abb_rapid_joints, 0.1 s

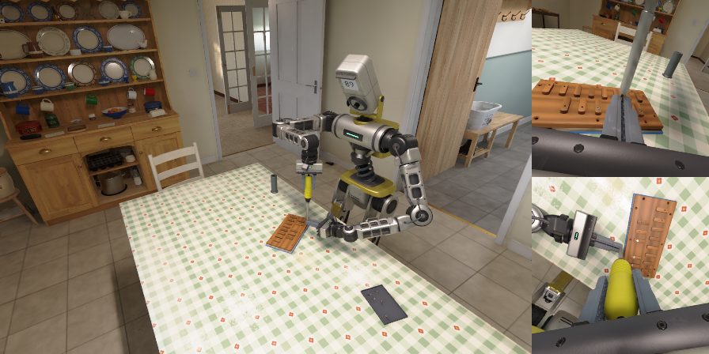R joints 93 10 -85 94 -87 95 32, 400 26 283, 1 0 -100, 78 -62 1, 32. L joints 9 35 -42 92 -53 36 -102, 395 33 86, 30 -94 -15, -95 -31 1, 2. Torso joints 456. Base. Camera 1137 885 936, -46 -76 -47, -84 54 -5
T_ROB_R: MoveAbsJ [92.8,10.4,-85.5,93.7,-87.5,94.6,32.1], vmax, fine, tool0;
T_ROB_R: g_MoveTo 32.2;
T_ROB_L: MoveAbsJ [8.7,34.7,-41.9,91.9,-53.3,36.1,-101.6], vmax, fine, tool0;
T_ROB_L: g_MoveTo 1.6;
Set_torso [456.3];
Set_base [0.0,0.0,0.0];

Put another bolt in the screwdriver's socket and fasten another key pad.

T_ROB_R: MoveAbsJ [92.9,10.5,-85.4,93.3,-87.3,94.7,34.5], vmax, fine, tool0;
T_ROB_R: g_MoveTo 0.0;
T_ROB_L: MoveAbsJ [8.6,34.7,-41.8,91.8,-53.3,36.1,-101.7], vmax, fine, tool0;
T_ROB_L: g_MoveTo 0.0;
Set_base [-0.1,0.0,0.0];
